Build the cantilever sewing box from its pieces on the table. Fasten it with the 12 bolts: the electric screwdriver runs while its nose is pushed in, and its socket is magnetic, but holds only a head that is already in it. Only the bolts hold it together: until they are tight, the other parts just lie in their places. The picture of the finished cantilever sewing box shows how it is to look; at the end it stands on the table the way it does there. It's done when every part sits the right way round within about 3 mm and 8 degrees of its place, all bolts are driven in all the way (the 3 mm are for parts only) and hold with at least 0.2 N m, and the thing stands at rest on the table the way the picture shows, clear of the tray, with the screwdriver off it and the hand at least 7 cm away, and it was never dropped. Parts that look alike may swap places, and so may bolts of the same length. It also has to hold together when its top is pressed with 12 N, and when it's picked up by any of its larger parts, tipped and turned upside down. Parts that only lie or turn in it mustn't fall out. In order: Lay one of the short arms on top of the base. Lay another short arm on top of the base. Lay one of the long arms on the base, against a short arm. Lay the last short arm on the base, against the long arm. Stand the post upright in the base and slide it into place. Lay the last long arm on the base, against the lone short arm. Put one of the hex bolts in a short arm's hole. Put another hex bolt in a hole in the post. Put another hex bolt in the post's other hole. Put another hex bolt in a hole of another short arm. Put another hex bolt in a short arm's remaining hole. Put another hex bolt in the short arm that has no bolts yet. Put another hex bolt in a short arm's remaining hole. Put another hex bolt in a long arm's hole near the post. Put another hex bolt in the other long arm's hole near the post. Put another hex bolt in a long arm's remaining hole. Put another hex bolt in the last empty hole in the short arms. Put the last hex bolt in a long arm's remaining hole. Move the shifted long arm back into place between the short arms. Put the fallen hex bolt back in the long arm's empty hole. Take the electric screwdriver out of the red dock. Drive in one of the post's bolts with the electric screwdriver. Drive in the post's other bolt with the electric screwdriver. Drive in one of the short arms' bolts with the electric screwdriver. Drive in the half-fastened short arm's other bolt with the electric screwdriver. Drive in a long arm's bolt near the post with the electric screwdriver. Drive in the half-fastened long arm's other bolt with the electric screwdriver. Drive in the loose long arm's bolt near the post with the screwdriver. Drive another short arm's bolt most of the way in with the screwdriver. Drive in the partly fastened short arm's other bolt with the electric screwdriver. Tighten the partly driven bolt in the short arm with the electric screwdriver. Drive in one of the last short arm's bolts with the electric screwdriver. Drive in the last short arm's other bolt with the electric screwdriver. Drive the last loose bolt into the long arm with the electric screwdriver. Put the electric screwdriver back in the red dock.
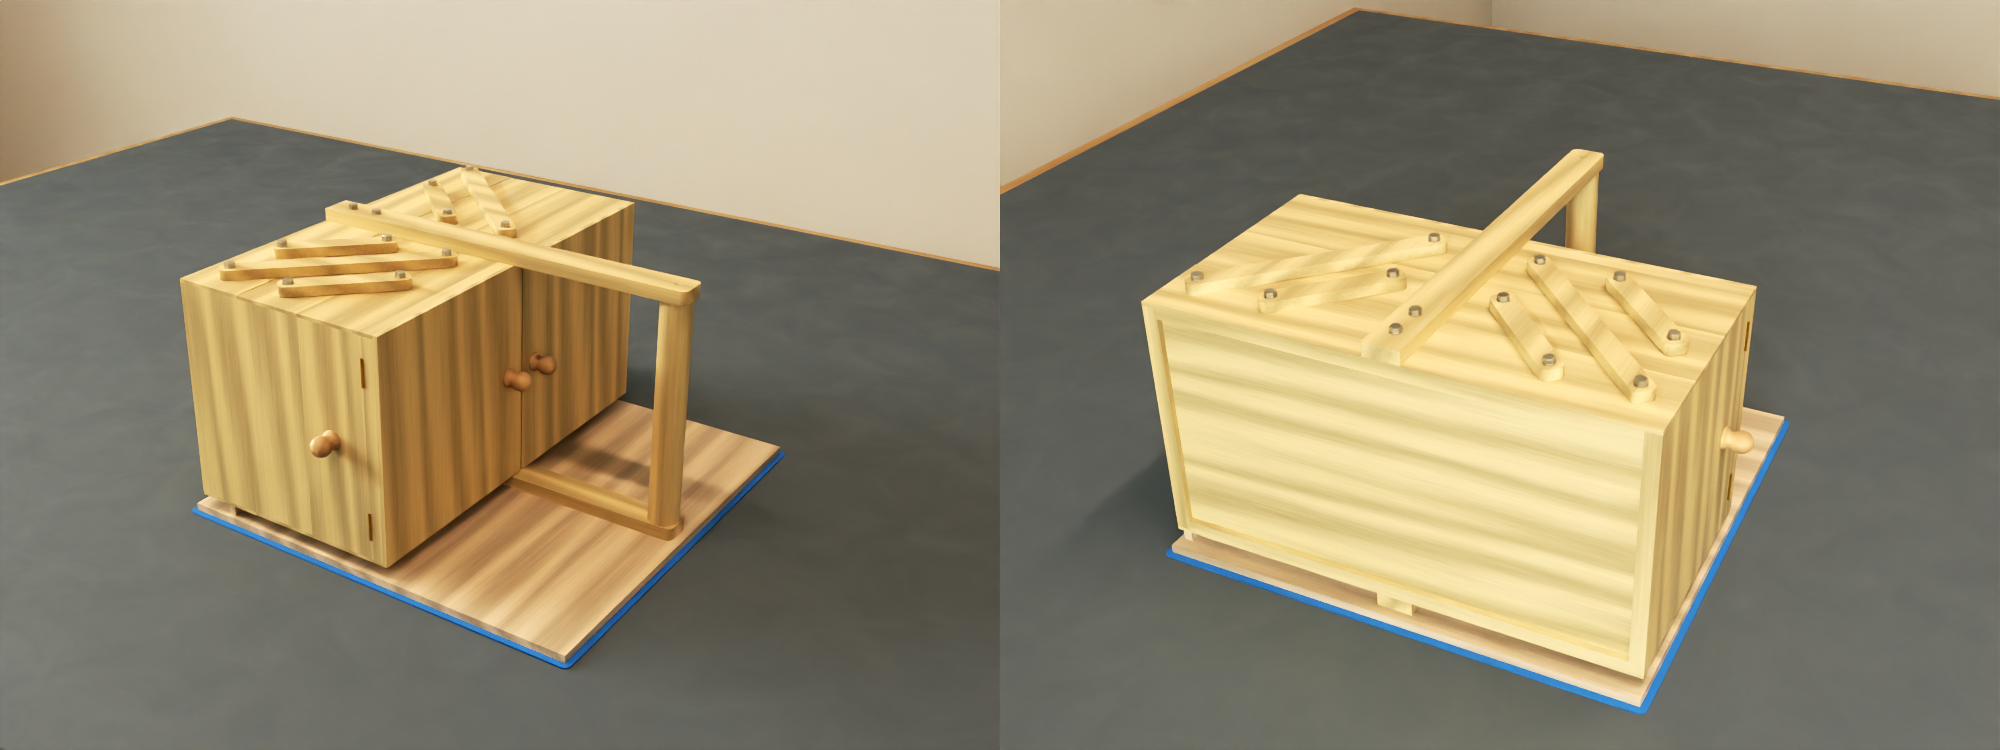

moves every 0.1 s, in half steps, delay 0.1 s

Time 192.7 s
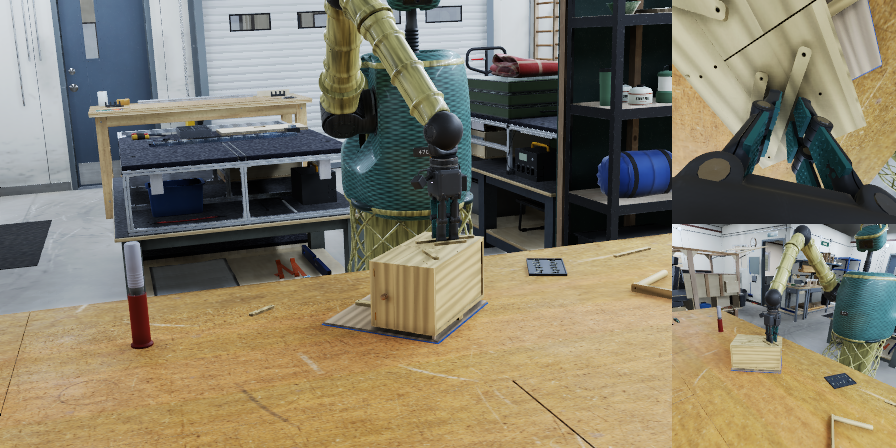C513 R559610701500600500478500597018e510469773

R500472500
R500466500
R500468498
R500476498500500500508
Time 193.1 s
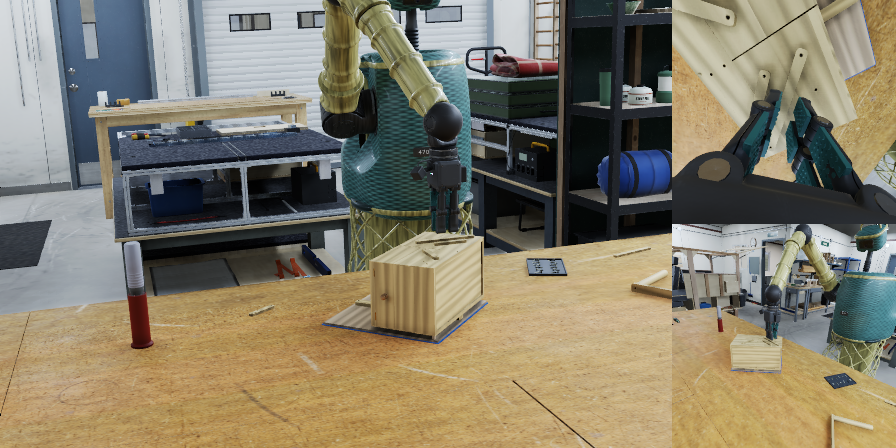C513 R559604701500600500478500597018e509467775

R500488498
hold
hold
hold
hold
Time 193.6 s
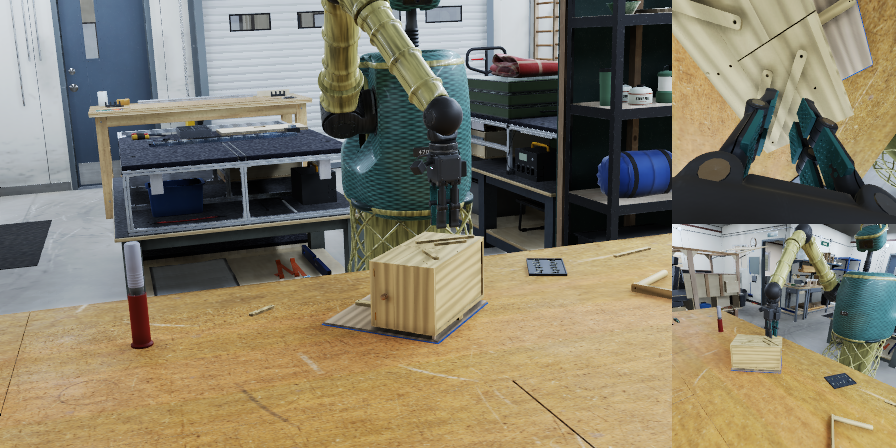C513 R559602701500600500478500597026e508466777

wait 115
R500498500
R502492500
R500486502502502500500
R494482501502504500500
R486482500502510498500
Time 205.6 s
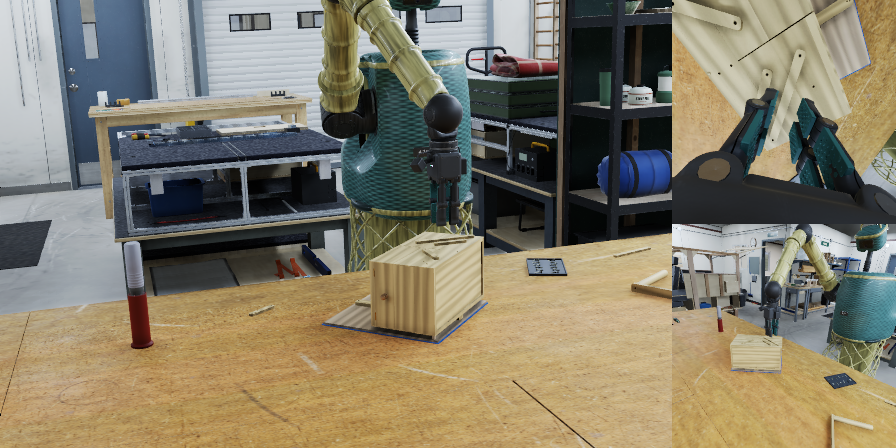C513 R559600701500600500479500598026e508465777

R478482501504516497500
R467490502507520495500
R460498501509526495500
R453506502511530495500
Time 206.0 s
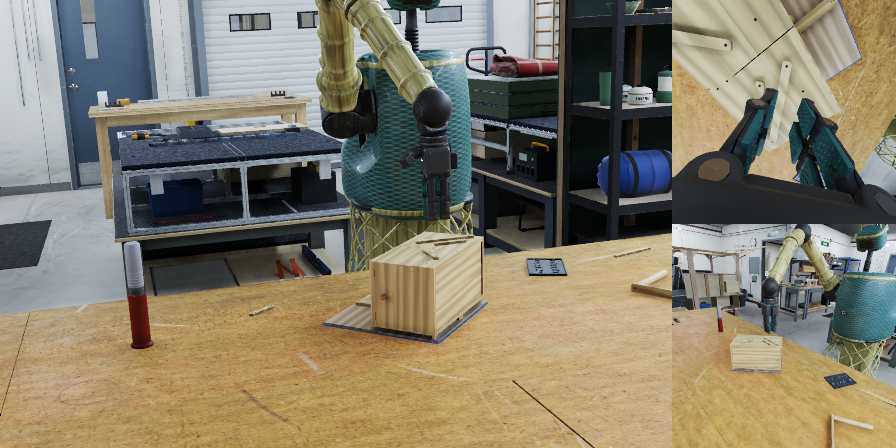C513 R553597701503600504491497600026e503464778

R451508504511532495500
R451508504511532495500
R451506502511532495500
R450506499513532496500
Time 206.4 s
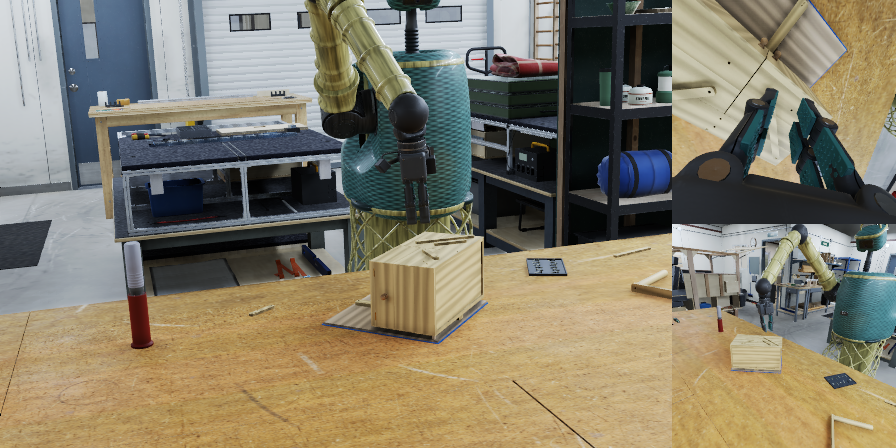C513 R543599701508599510514489598026e496465778

R449506501513534496500
R449508501512532498500
R447510501514532498505
R447510501514532498500
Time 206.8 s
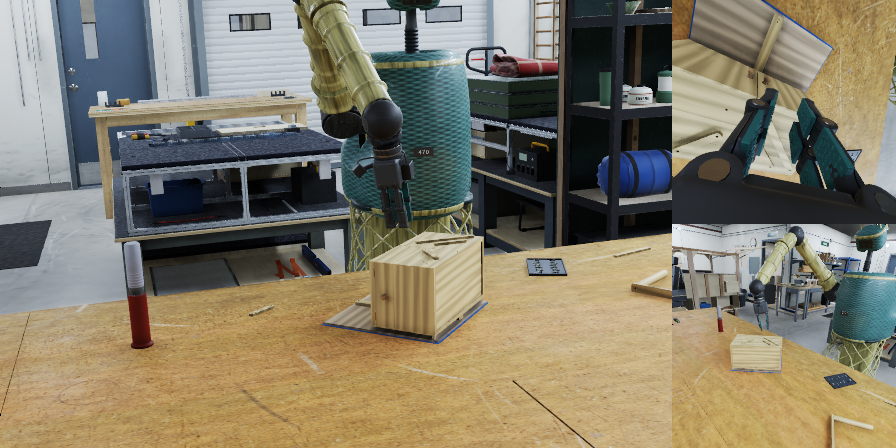C513 R532601702514598517537479590026e488467777

R447508501514532500500
R447508503516532500500
R447512503516530500500
R449518501516530500500
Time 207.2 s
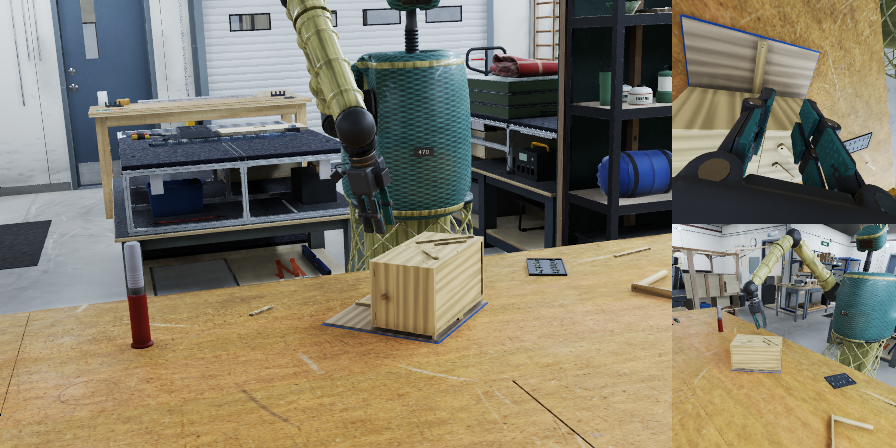C513 R520603702520595524557469576031e481470776

R449520501516530500500
R449520501516530502500
R452520500518530502504
R452520500518530502500
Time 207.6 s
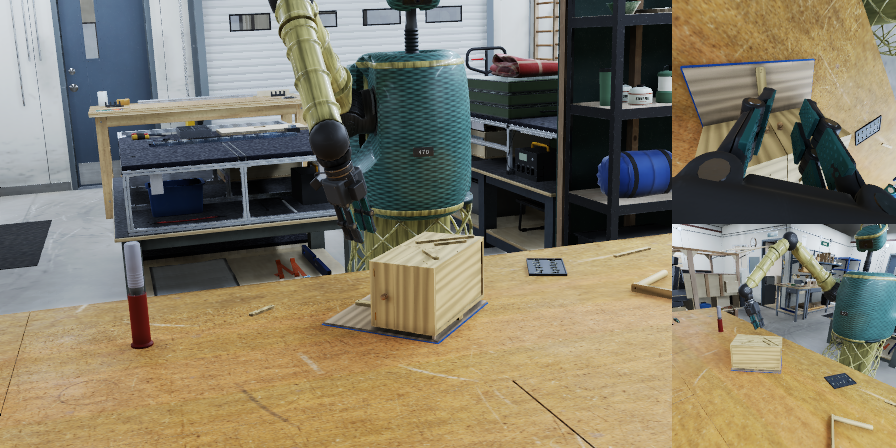C513 R509607702526592530573462557031e476474774

R449520501518530502500
R447520503518530504500
R447522503520528505505
R447524501520528505500
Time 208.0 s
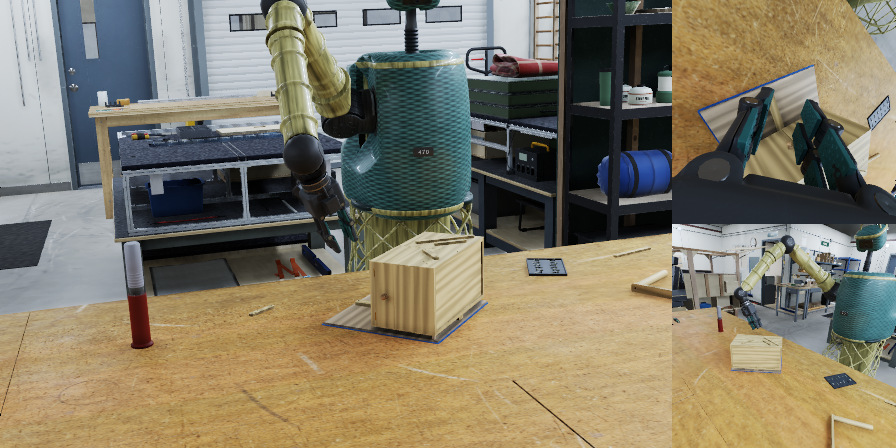C513 R498611703531588535584457534039e472479771

R450522497520528505500
R450522497522528505500
R450522497521528507500
R450524499521528507500
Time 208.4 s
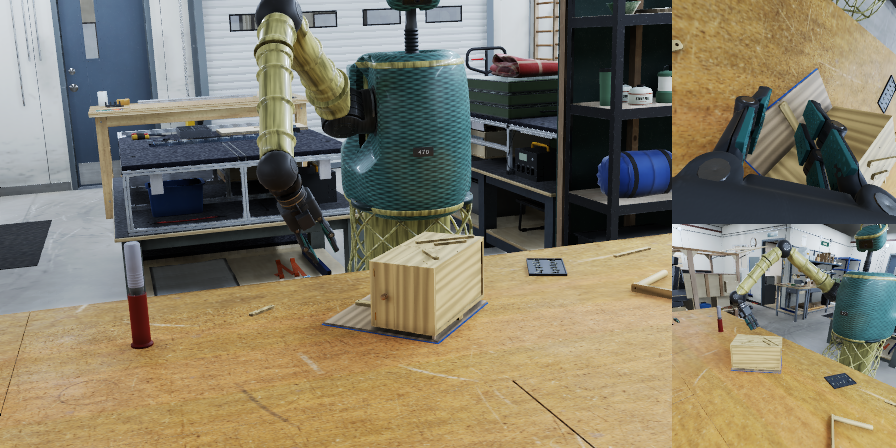C513 R487616702536583542590457508040e468486767

R450522499521526507500
R450522499521526507500
R452520498521526507500
R454520500523524509500
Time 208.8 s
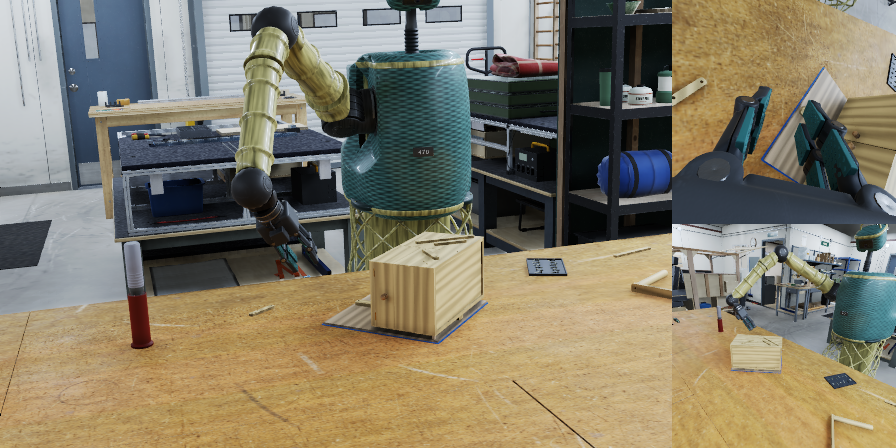C513 R476621702541578547591462483040e466494763

R453522502523524509500
R451522504523524509500
R449522503523524509500
R447522501525524509500
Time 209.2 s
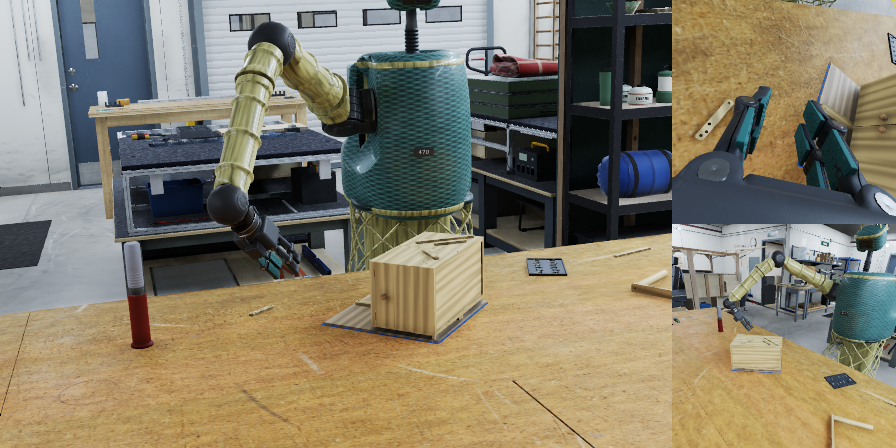C513 R465626702545572552588473461040e463503760

R450522499525522509500
R452522500525520511500
R453522502523520511500
R461522503521518509500
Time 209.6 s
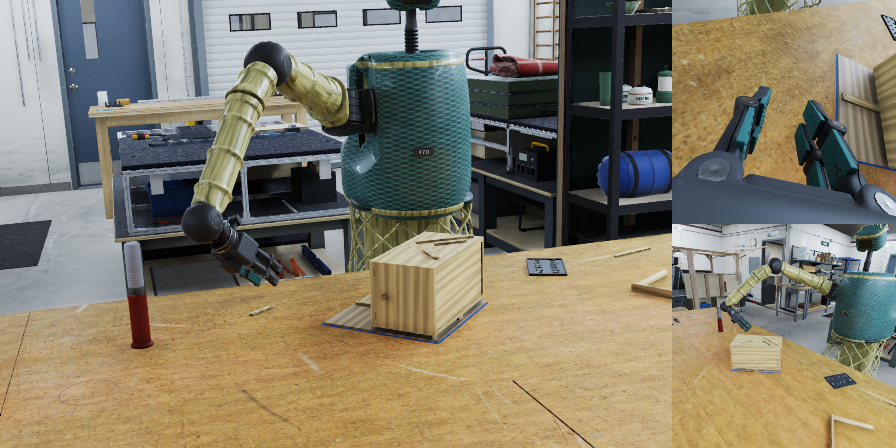C513 R454631702549566557582488443040e461514756

R467522504517514506500
R477522503511510506500
R488520502507508505500
R496516501
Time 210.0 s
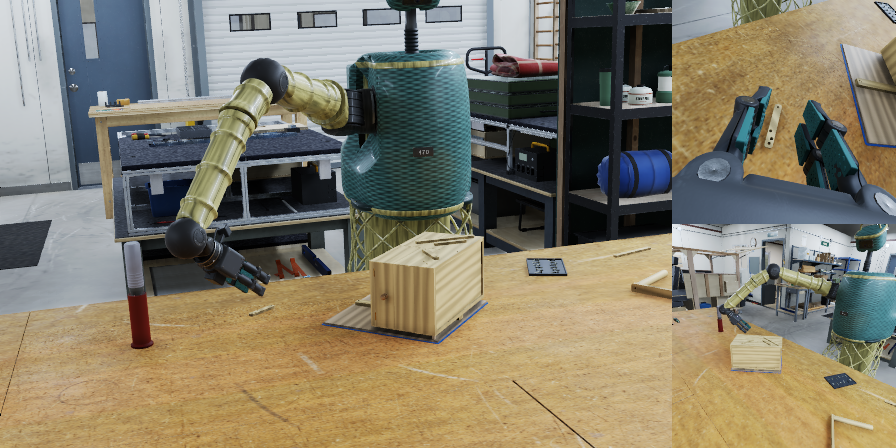C513 R448636702552562559576499435040e458524754

R498510500
R500504500500500500500
hold
hold
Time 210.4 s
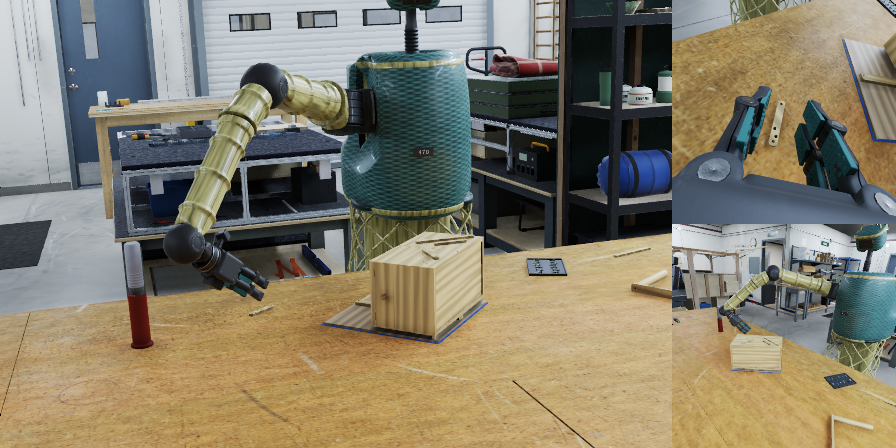C513 R447638702552561559575500434040e458527753

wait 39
R502502502500500500496
R502508502
R502520500500500500486
R500532500
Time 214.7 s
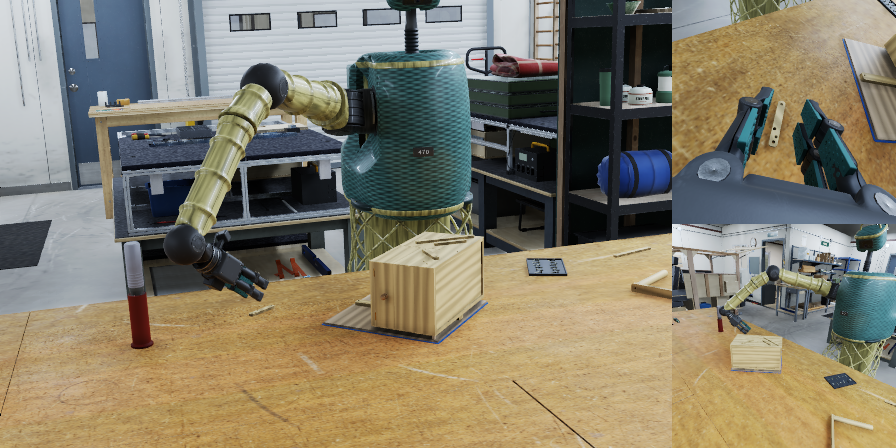C513 R447638703552561559575500434036e458527753

R500536500500498500500e507532491
R500530500500498500497
R502522500
R500510500
